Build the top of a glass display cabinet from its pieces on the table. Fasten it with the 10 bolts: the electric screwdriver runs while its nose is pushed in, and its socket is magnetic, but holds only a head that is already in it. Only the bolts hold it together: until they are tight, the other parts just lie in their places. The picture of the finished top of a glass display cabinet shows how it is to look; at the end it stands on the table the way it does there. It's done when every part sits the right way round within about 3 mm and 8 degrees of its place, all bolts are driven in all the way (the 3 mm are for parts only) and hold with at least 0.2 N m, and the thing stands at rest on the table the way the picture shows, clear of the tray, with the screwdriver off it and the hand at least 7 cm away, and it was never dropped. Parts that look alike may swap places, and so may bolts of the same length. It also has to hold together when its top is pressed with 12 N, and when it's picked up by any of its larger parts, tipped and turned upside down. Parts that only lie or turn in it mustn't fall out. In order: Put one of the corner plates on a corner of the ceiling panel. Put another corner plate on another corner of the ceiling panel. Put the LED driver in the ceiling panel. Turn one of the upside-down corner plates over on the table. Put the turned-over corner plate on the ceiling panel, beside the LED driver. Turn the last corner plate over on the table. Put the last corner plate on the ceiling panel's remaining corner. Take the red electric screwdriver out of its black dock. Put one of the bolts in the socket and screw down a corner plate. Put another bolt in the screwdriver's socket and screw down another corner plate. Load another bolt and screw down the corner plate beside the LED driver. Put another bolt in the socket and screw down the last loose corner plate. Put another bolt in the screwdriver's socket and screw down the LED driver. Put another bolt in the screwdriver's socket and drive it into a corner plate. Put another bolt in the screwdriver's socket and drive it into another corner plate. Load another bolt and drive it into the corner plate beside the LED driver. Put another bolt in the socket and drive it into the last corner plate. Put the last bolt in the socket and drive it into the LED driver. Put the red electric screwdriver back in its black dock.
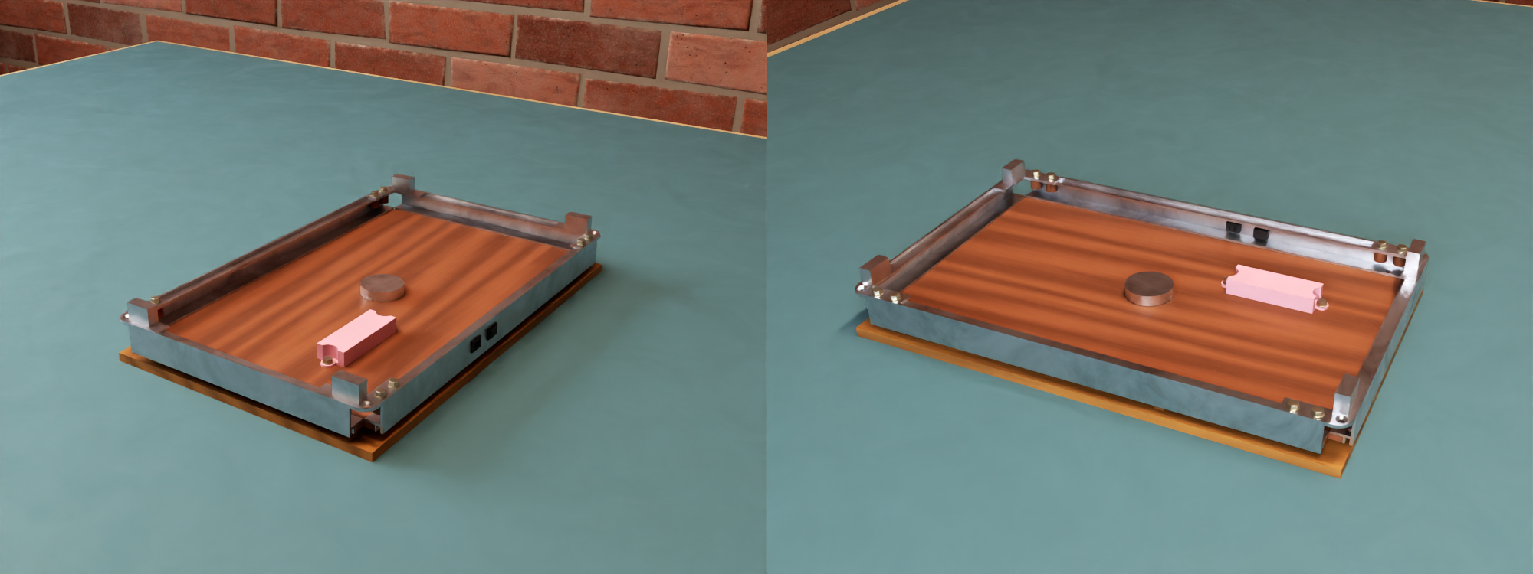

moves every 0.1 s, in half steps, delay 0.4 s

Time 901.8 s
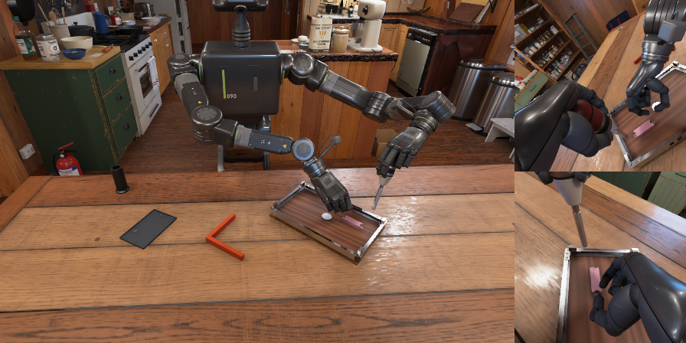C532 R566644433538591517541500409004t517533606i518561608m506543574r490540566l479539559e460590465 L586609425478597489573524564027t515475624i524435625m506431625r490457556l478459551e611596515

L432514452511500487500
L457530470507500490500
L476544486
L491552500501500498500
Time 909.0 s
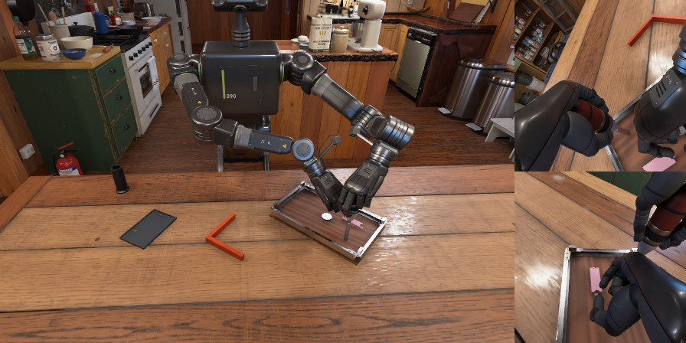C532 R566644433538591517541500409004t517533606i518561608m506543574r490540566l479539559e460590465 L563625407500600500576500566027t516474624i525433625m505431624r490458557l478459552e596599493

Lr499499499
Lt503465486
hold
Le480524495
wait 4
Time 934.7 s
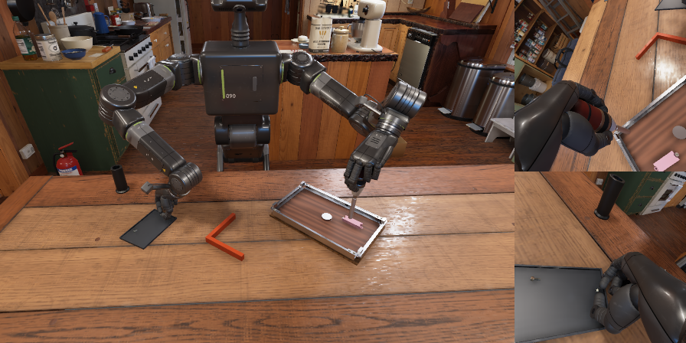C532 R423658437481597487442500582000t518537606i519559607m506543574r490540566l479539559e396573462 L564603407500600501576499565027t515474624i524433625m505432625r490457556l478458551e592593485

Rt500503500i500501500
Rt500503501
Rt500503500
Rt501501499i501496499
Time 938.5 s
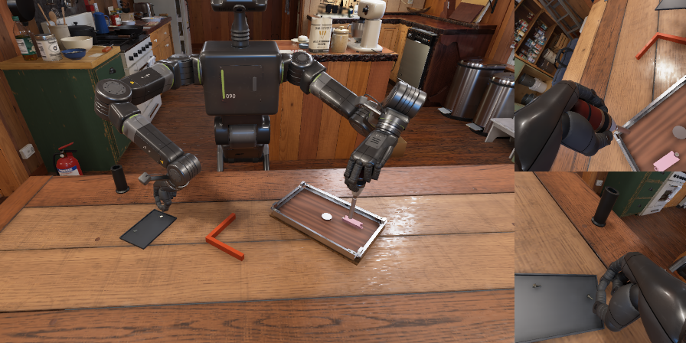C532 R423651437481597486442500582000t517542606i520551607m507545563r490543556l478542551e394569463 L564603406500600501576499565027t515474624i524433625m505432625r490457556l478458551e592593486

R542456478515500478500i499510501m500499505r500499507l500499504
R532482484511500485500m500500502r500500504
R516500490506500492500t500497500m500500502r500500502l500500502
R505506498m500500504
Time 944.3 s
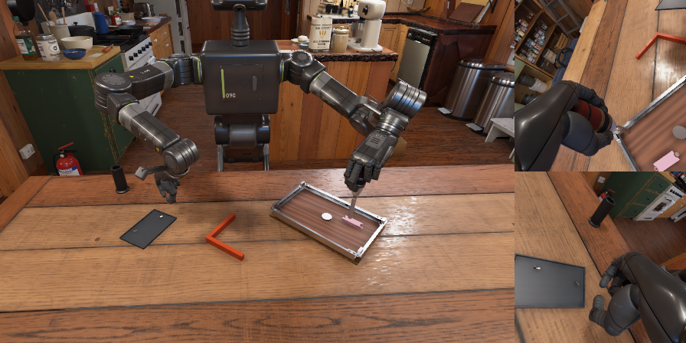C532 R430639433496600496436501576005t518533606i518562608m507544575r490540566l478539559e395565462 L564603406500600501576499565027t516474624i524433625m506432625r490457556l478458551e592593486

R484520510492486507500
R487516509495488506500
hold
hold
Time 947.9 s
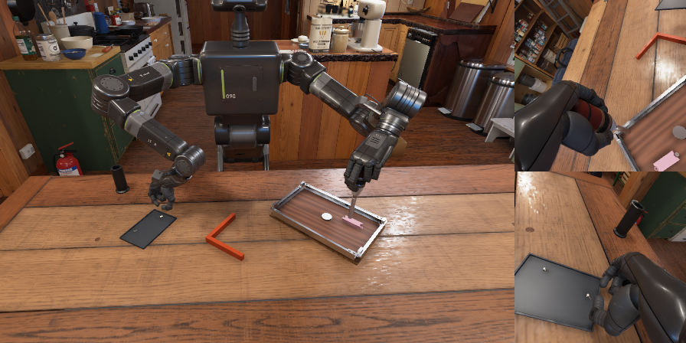C532 R422651437487597482418500558005t518533606i518562608m507544575r490540566l478539559e392567464 L564603406500600501576499565027t516474624i524433625m506432625r490457556l478458551e592593486

R499502502
hold
hold
hold
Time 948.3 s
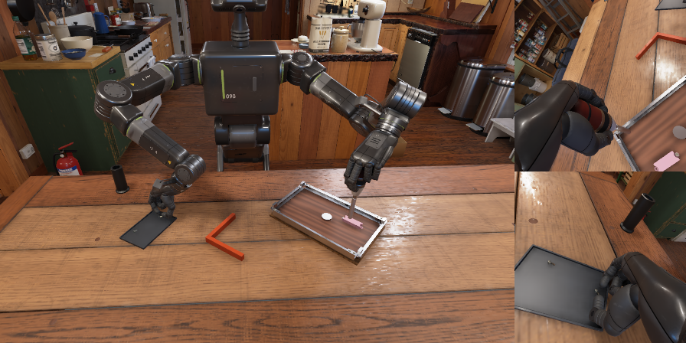C532 R422658436487597481418500557005t518533606i518562608m507544575r490540566l478539559e394571463 L564603406500600501576499565027t516474624i524433625m506432625r490457556l478458551e592593486

R499502502
R496506503
R496510503
R496510503
R497508501
R499508502
R499506502
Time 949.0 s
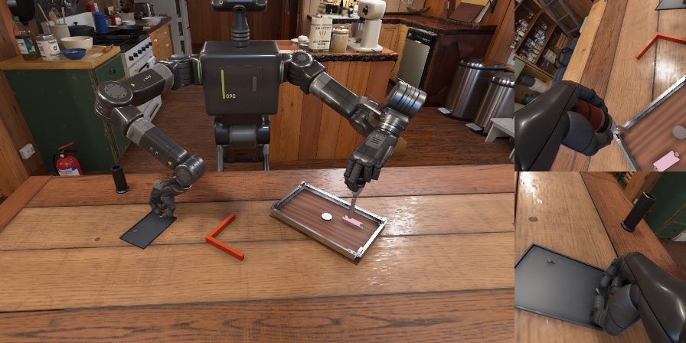C532 R422658436488597481418501557005t518533606i518562608m507544575r490540566l478539559e394571463 L564603406500600501576499565027t516474624i524433625m506432625r490457556l478458551e592593486

R497504501t500501500i500499500m500500499
Rt500507498i500494498m500500497r500500498l500500499 Lt503465486
R496502503t501513495i502489495r500500497l501500497
Rt502516493i503486493m500500497
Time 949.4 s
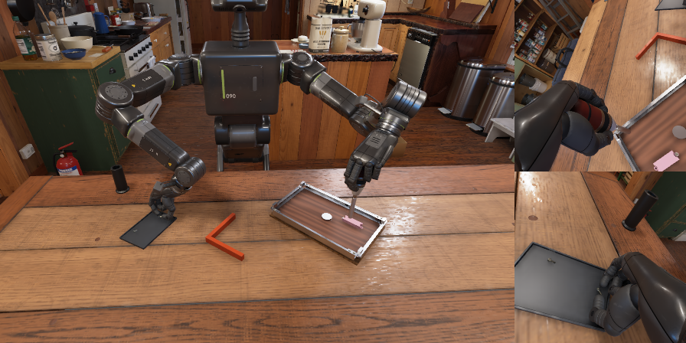C532 R422659436487597481418501557005t518533605i518562607m507544575r490540566l478539559e394572463 L564603407500600501576499565027t516474624i524433625m506432625r490457556l478458551e592593486

R498500504i502489494m500500497r500500497l501501497
Rt501510495m500500497r500500497l501501498
R499500502t502510494i498491495m500500497l501501498
R499502502t502509495i498491496m500500497r500500497l500500498
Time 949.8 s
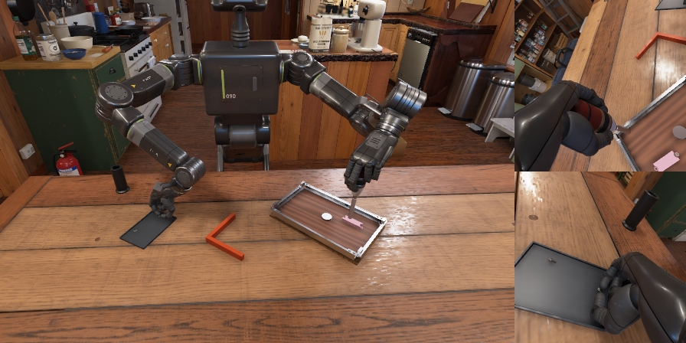C532 R422660435488597481418501557000t518539604i519556605m507544572r490541565l478539558e394572463 L564603406500600501576499565027t516474624i524433625m506431625r490457556l478458551e592593485

Rt502506497i499493498m500500497l500500498
Rt502507497m500500497r500501497 Lt504465486
Rt503508496i502491497m500501498l500501499
Rt502510495i501491496
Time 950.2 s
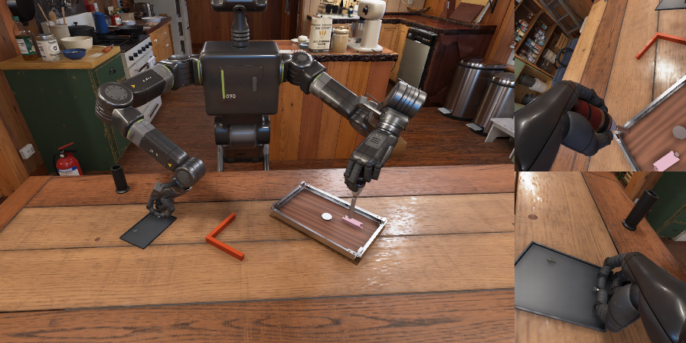C532 R422660436488597481418501557000t517543603i522553604m507544569r490540561l479540555e394572463 L564603406500600501576499565027t515474624i524433625m506431625r490457556l478458551e592593486

R499498502i501490495r500501499l500501499
R499500502t503512493i502489494m500500499r500501499
Rt503513492i502488493
Rt503514491i502487492
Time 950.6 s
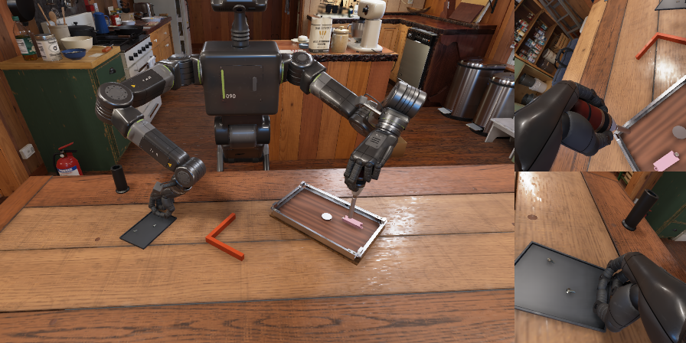C532 R422660436488597481418501557000t517543604i520552605m507544565r490541558l479540553e394572463 L564603407500600501576499565027t516474624i524433625m506431625r490457556l478458551e592593486

Rm500500499r500501499
Rt503515490i502486491l500501499
hold
R499500502
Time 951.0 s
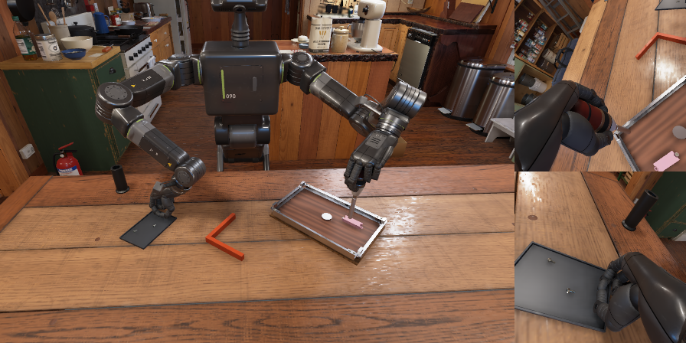C532 R422659436488597481418501557000t517543605i520552606m507544564r490542557l478541552e394572463 L564603406500600501576499565027t516474624i524433625m506431625r490457556l478458551e592593485

R499496502r499500499
R499490502
R499482502
R499474502i503486490
R499468502t504516489m500501499
R497466501
R498472499
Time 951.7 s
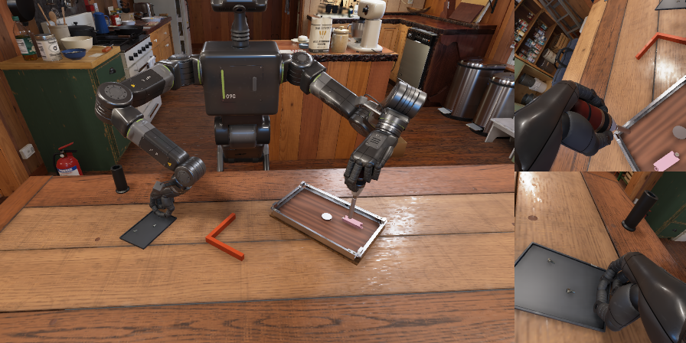C532 R422659436488597481418501557000t517543606i520552607m507545563r490543556l478542551e394572463 L564603406500600501576499565027t516474624i524433625m506431625r490457556l478458551e592593485

Ri503485490
hold
Rt504516489
hold
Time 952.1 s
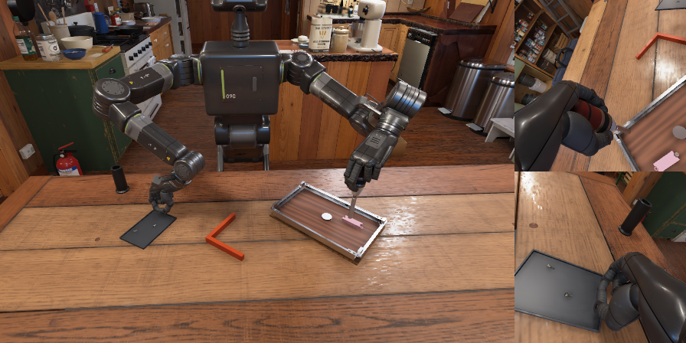C532 R422653436488597481418501557000t516543606i519552607m507545562r490543556l478542551e392569464 L564603406500600501576499565027t516474624i524433625m506431625r490457556l478458551e592593486

R498498504t504515489i503486490
Rt504515490i503487491m500499501
Rr500500501
Rt504515490l500499501
Rt504514491
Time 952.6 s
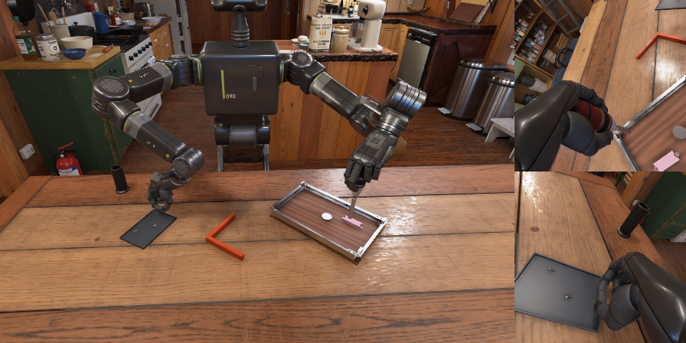C532 R422652435488597481418501557000t516543606i520552608m507546562r490543556l478542551e392568464 L564603406500600501576499565027t516474624i524433625m506431625r490457556l478458551e592593486

Ri503488492m500500501
hold
Rt504513491l501500500
Rt503512492
Rm500500501r500500501l501500501
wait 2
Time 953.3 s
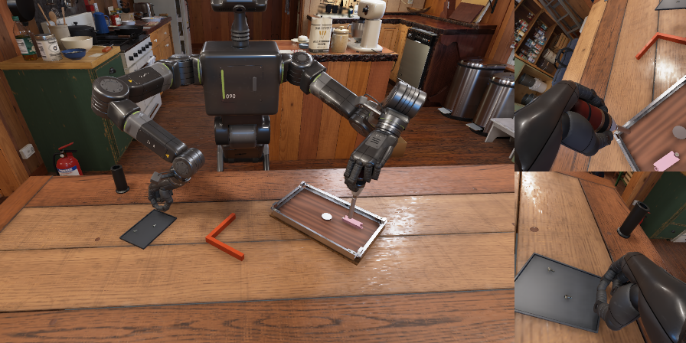C532 R422652436488597481418501557000t516543607i519552608m507544564r490543557l478541552e392568464 L564603406500600501576499565027t516474624i524433625m506431625r490457556l478458551e592593486

R499480502
R499458502
R502442501496506500500t503509493i502491494m500500502r500499501l500500501
R501446503490512497500t502500497i501500497m499499505r500498503l500500503
R503462504484520497500t501492500i499507500r500499503l501498505
R505482503478526496500t501489502i498510501m500498505r500499507l500499503e493488505
R510494503476530495500i499508502m500499504r500499505
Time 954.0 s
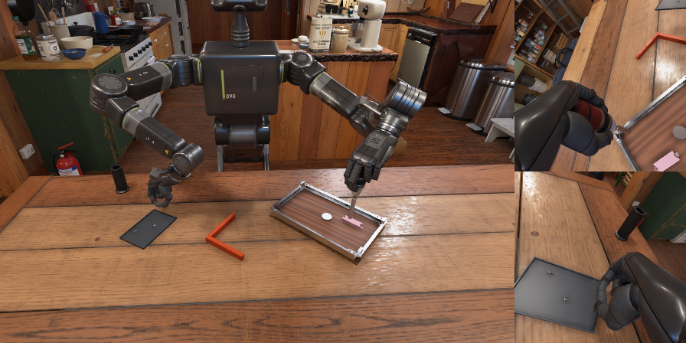C532 R422647436488597481418501557000t516543607i519552608m507544565r490543558l478541553e391566464 L564603406500600501576499565027t516474624i524433625m506431625r490457556l478458551e592593486

R510496503474532494500t500495500i499504500r500499504l500500502
R511498505474532494500i500501500m500500502 Lm499517493
R510498503474532494500m500501502
R508498502476532495500
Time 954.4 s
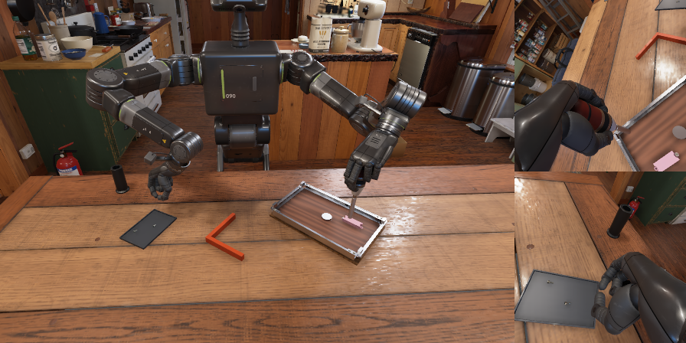C532 R423640435486595471427510568000t517535607i518559608m506543571r490541563l478540557e389562466 L564603406500600501576499565027t516474624i524433625m506431625r490457556l478458551e592593486

R508496502476532495500l501500501
R505496504478532496500
R503496504478534494500
R500496504478534494500
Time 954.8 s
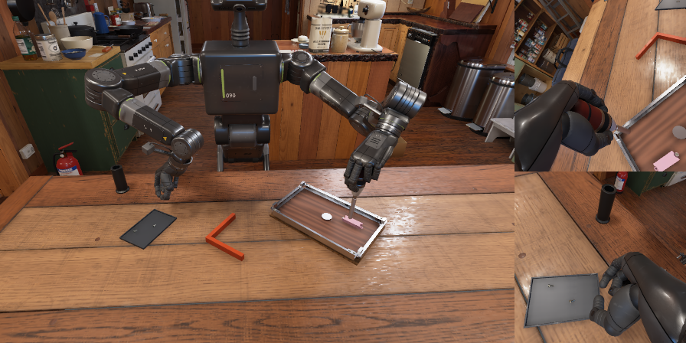C532 R425640435482589458444526579004t517533606i518561608m506543573r490540566l478540559e387563467 L564603406500600501576499565027t516474624i524433625m505432625r490457556l478458551e592593486

R500496504479534492500l500499500
R500496504479534492500e491498505
R500498504479536492500
R500498504480536495500
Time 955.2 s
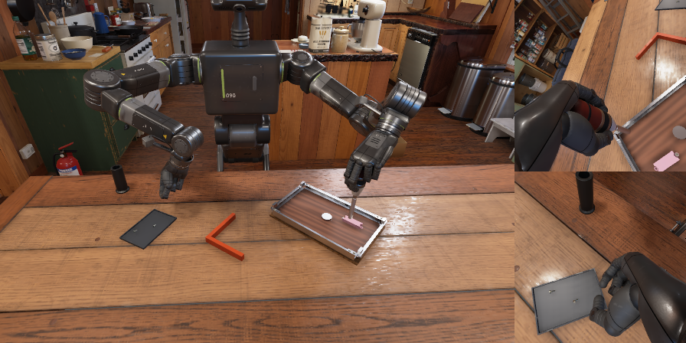C532 R426639435473582449467541585004t517533606i518561608m506543574r490540566l479540559e385564468 L564603406500600501576499565027t516474624i524433625m505432625r490457556l478458551e592593486

R500496504480534495500
R500496504481534493500
R498498504481536493500
R496498503484536492500
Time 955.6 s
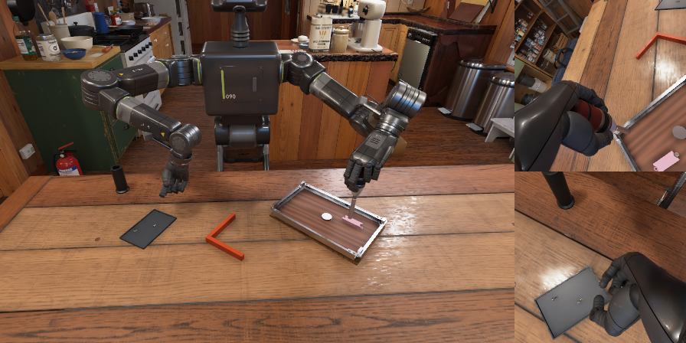C532 R426639435465577446487553584004t517533606i518561608m506543574r490540566l479539559e384564468 L564603406500600501576499565027t516474624i524433625m505432625r490457556l478458551e592593485

R496498505484536492500
R497496507484536492500
R496496509483536494500
R495496506483536494500e489498508
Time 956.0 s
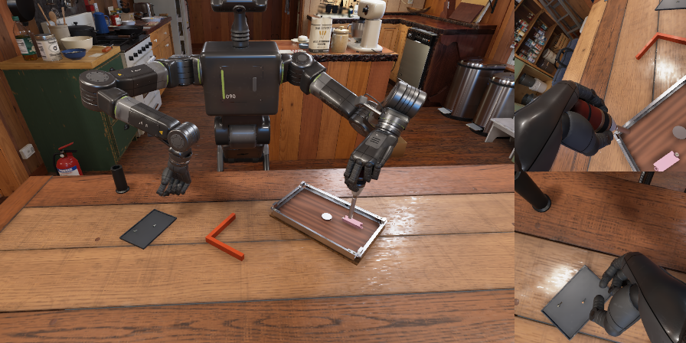C532 R425638435455571446509563577004t517533606i518561608m506543574r490540566l479539559e382565470 L564603406500600501576499565027t516474624i524433625m505432625r490457556l478458551e592593485

R495498506484536492500
R496496505484536492500
R495496506486538493500
R494496504486538493500
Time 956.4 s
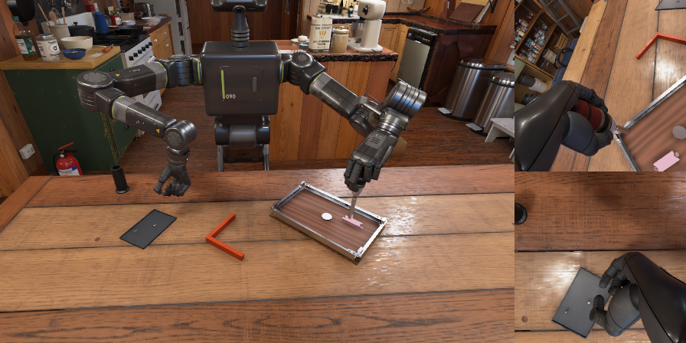C532 R424638436445568451530570564004t517533606i518561608m506543574r490540566l479539559e379566472 L564603406500600501576499565027t516474624i524433625m505432625r490457556l478458551e592593485

R493496505486536491500
R493496505486536491500 Lt503465486
R493496505486538493500
R493496505486538493500
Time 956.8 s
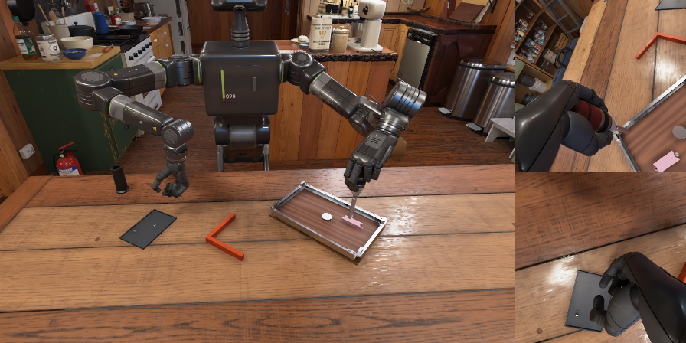C532 R423637438437566459548574547004t517533606i518561608m506543574r490540566l479539559e377566473 L564603406500600501576499565027t516474624i524433625m505432625r490457556l478458551e592593485

R491496505486536491500e488496512
R491496505486536491500
R494494504486538491500
R494494504486538491500
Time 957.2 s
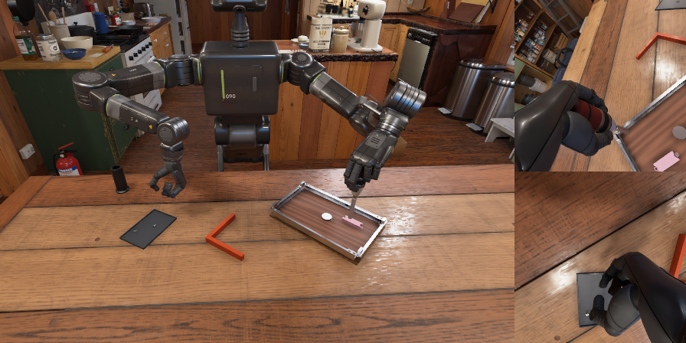C532 R421637439431566470561575525004t517533606i518561608m506543574r490540566l479539559e374567476 L563603406500600501576499565027t515474624i524433625m505432625r490457556l478458551e592593485

R492494503486538491500
R490496502486538491500
R490496502488538492500
R490494502488536492500
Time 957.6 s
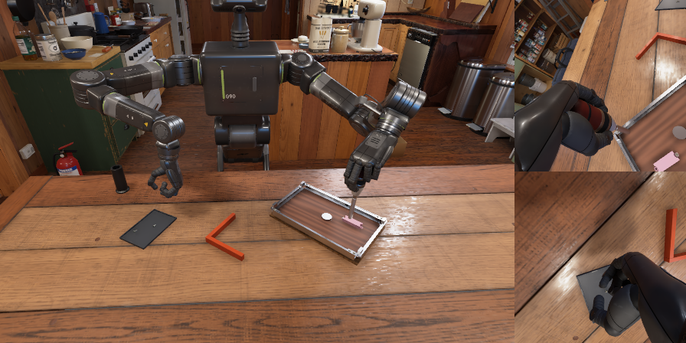C532 R420637440429568482569572501004t517533606i518561608m506543574r490540566l479539559e371566478 L563603406500600501576499565027t515474624i524433625m505432625r490457556l478458551e592593485

R490494502486536491500
R490494502486536491500
R490494502486538491500
R489494499487538489500
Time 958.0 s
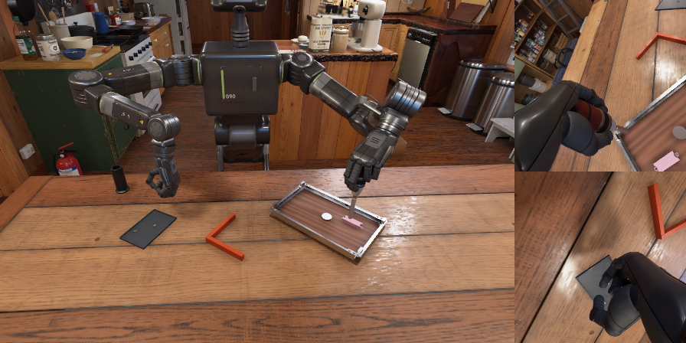C532 R418636440430571494570567477004t517533606i518561608m506543574r490540566l479539559e369567481 L563603406500600501576499565027t515474624i524433625m505432625r490457556l478458551e592593485

R489496499487538489500e489496515
R488496501487538489500
R490496502486536491500
R488494501486536491500
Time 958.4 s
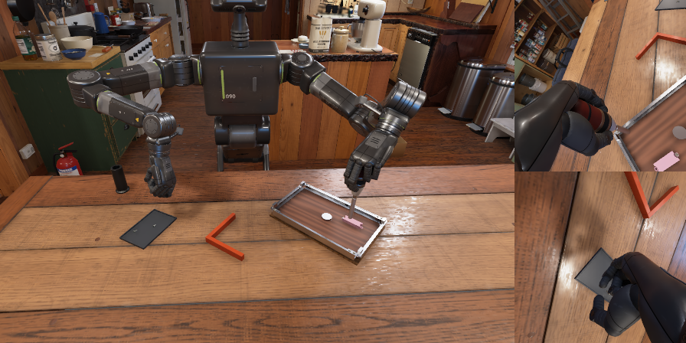C532 R417635441435576505565560454004t517533606i518561608m506543574r490540566l479539559e366568484 L563603406500600501576499565027t515474624i524433625m505432625r490457556l478458551e592593485

R487494498487536489500
R486494498487536489500
R484494497485536489500
R484494497485538490500
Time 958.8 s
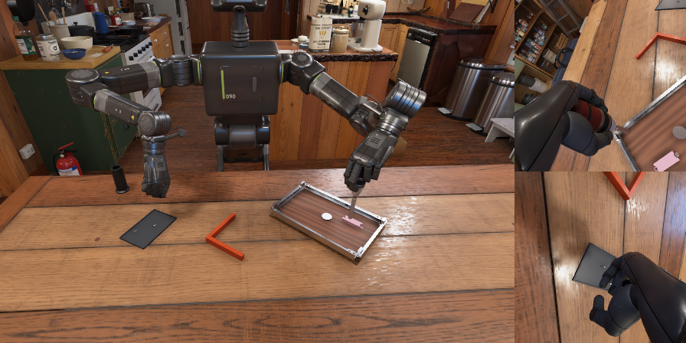C532 R415635441443581514555550433004t517533606i518561608m506543574r490540566l479539559e363568488 L563603406500600501576499565027t515474624i524433625m505432625r490457556l478458551e592593485

R485494495485538489500
R487496496487536489500
R487494496485536489500
R486494498485536489500
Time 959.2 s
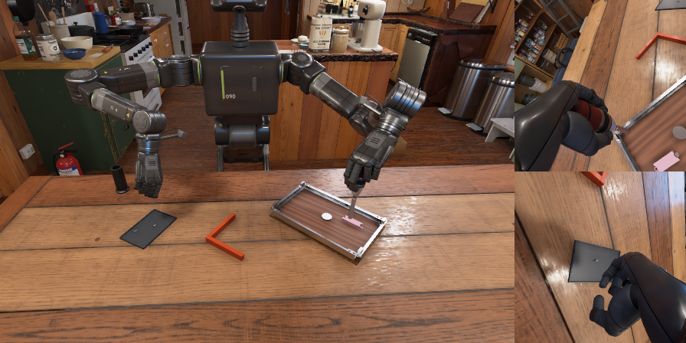C532 R412634440455587520537538415004t517533606i518561608m506543574r490540566l479539559e359569493 L563603406500600501576499565027t515474624i524433625m505432625r490457556l478458551e592593485

R484494497485536489500
R485494495485536489500
R483494494483536490500
R480496495484534488500
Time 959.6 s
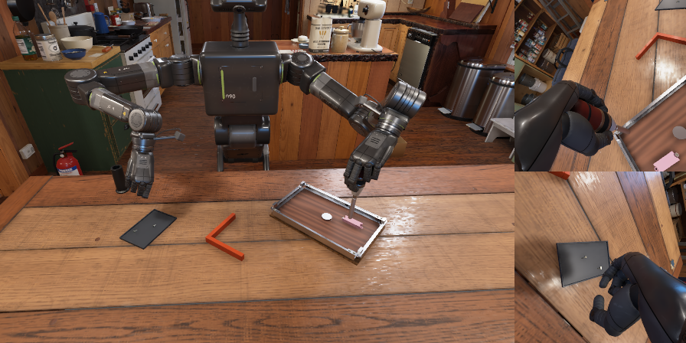C532 R410634439466592521519529406004t517533606i518561608m506543574r490540566l479539559e358569496 L563603406500600501576499565027t515474624i524433625m505432625r490457556l478458551e592593485

R479496492484534488500e490496520
R479494492484534488500
R481494493482534487500
R482496496482534487500
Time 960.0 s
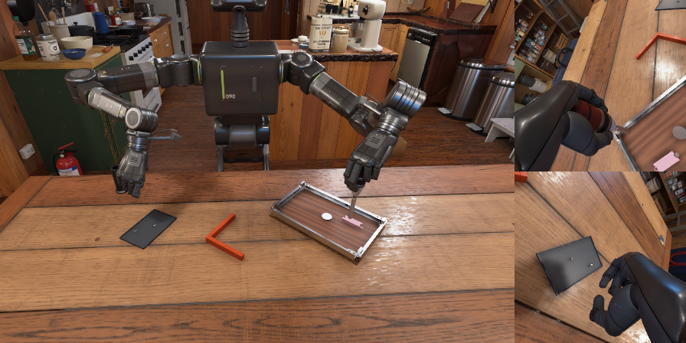C532 R407634438478596518497518402004t517533606i518561608m506543574r490540566l479539559e356570499 L563603406500600501576499565027t515474624i524433625m505432625r490457556l478458551e592593485

R483496494483534490500
R483494494485530490500
R485496495486526491500 Lt503465486
R490502497490520493500 Li497517495
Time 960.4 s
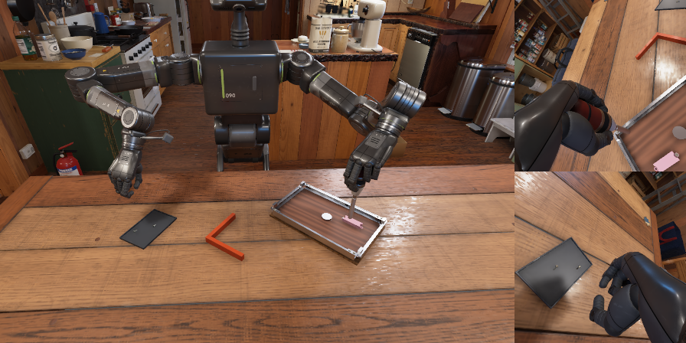C532 R404633436491599511475508403004t517533606i518561608m506543574r490540566l479539559e354570504 L563603406500600501576499565027t515474624i524433625m505432625r490457556l478458551e592593486

R496514500494512495500
R497516501
hold
hold
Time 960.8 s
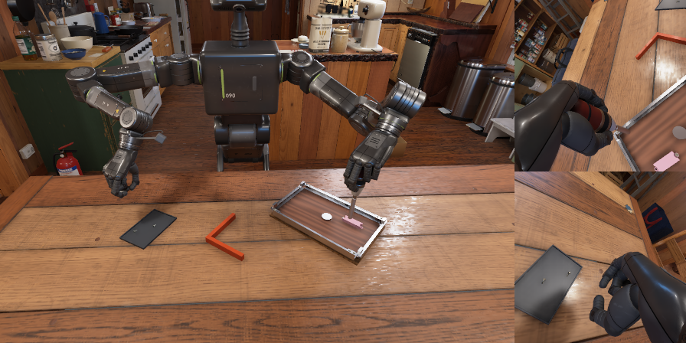C532 R401633434499600502457501410004t517533606i518561608m506543574r490540566l479539559e353571506 L563603406500600501576499565027t515474624i524433625m505432625r490457556l478458551e592593486

hold
Lt503466486
hold
hold
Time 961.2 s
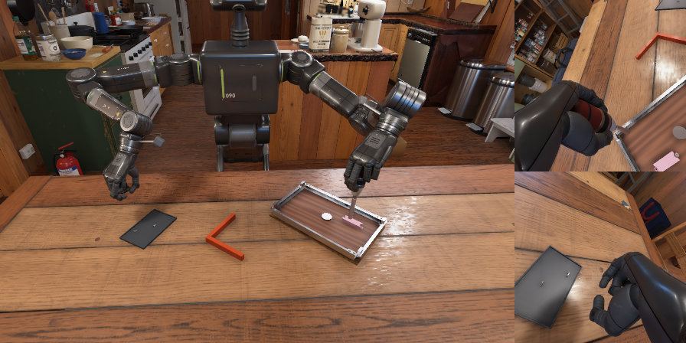C532 R401635434501600500454500411004t517533606i518561608m506543574r490540566l479539559e353572507 L563603406500600501576499565027t515474624i523432626m505432625r490457556l478458551e592593486

hold
hold
hold
hold
hold
Lt502466486
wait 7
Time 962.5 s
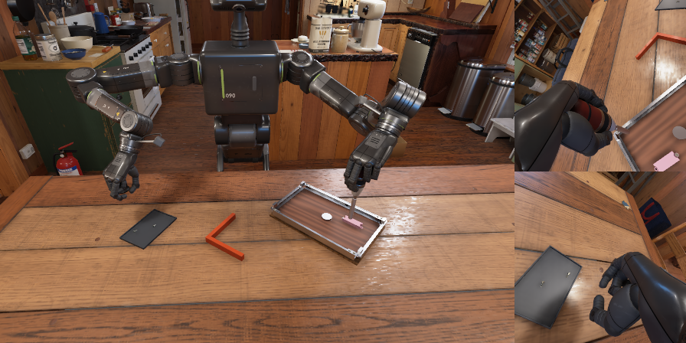C532 R401635434501600500454500411004t517533606i518561608m506543574r490540566l479539559e353572507 L563603406500600501576499565027t514474624i523432626m505432625r490457556l478458551e592593486

hold
hold
hold
hold
hold
hold
hold
hold
Lt503466486
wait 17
R501498503500502500500
R506502501498510499500
R512508499497518496500
R520514496495528496500
R523518493494534495500
R528520493492538494500e527514449
R528520493493540492500
R528520493495540493500
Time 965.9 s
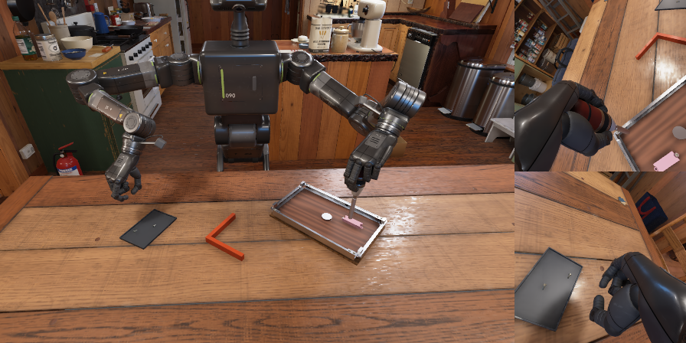C532 R402637433502600499446500416004t517533606i518561608m506543574r490540566l479539559e353572505 L563603406500600501576499565027t514474624i523432626m505432625r490457556l478458551e592593486

R527520495494540495500 Lt504466486
R527522495491540496500
R525520494491540496500
R527518495491538496500
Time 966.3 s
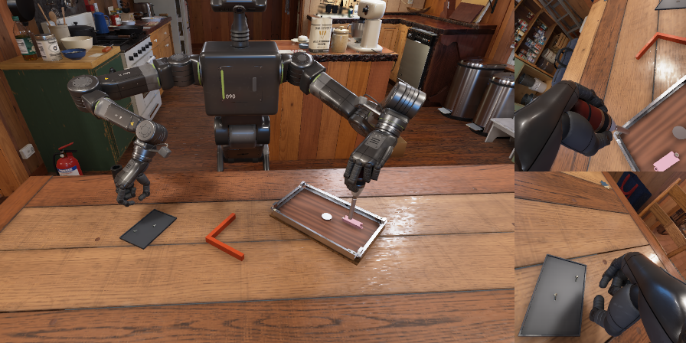C532 R408641431506600493426499432004t517533606i518561608m506543574r490540566l479539559e358575496 L563603406500600501576499565027t514474624i523432626m505432625r490457556l478458551e592593485

R527518495491538496500
R524518496493534497500
R520514496495530497500e534518472
R517512497495524497500
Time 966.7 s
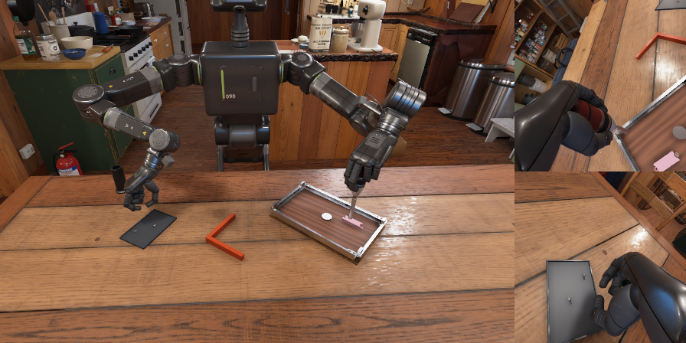C532 R413645429507599486411499455004t517533606i518561608m506543574r490540566l479539559e365581487 L563603406500600501576499565027t515474624i523432626m505432625r490457556l478458551e592593485

R512508497495518497500
R507504499498510499500
hold
hold
